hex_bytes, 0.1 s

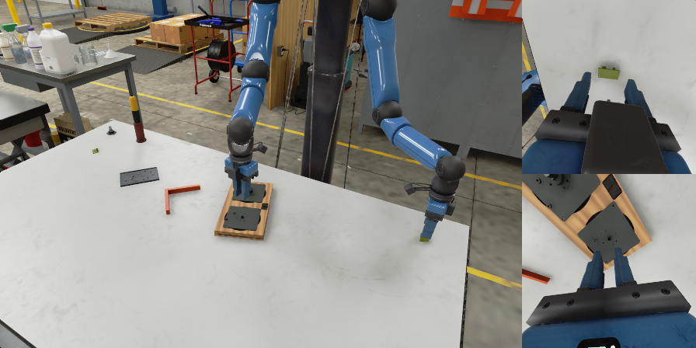R -57 664 890, -1 100 0, 81 1 -59, 21. L 533 744 819, 0 100 1, -48 0 -87, 58. Base. Camera 791, 0 55 83, 100 -1 0

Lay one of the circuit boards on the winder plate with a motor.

800800800800800800C687FE7FC84180080080060F800800800
